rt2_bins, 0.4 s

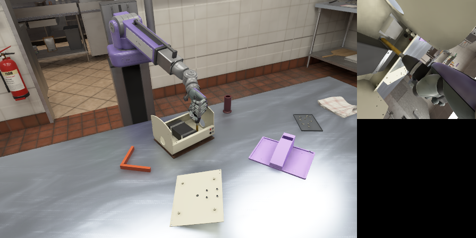R 760 110 166, 63 -75 -18, 70 66 -28, 0, tips 36 65 102, 19 32 76, 6 29 74, -8 26 68, -21 28 64. Base. Camera 1575 -211 711, -80 26 -53, 34 94 -6

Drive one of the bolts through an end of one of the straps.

0 126 127 128 128 128 128 255 128 128 128 128 128 128 128 128 128 128 128 128 128 128 128 128 128 128
